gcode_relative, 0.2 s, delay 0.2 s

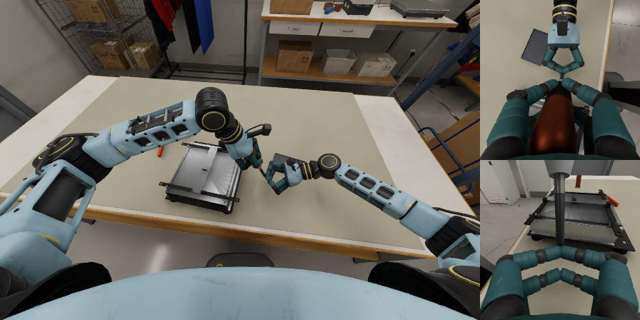R 408 -92 95, 0 91 -41, 100 0 0, 0, tips 19 -4 109, 19 5 109, -19 6 110, -19 -5 110. L 408 -42 225, 7 -44 -90, -100 -3 -6, 3, tips 21 10 128, 19 -10 129, -19 -2 128, -19 8 130. Base. Head 0 55. Camera 126 -1 630, 57 0 -82, 0 -100 0

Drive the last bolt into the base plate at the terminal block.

T1 G91 G1 X-0.2 Y-0.9 Z-0.1 A0.0 B0.0 C0.0 S11.7
T1 M100 (thumb) 0.0 -8.9 -0.1
T1 M100 (index) 0.0 8.6 -0.1
T1 M100 (middle) 0.0 6.6 -0.6
T1 M100 (ring) 0.0 -6.6 -0.6
T2 G91 G1 X0.0 Y0.0 Z0.0 A0.0 B0.0 C0.0 S0.2
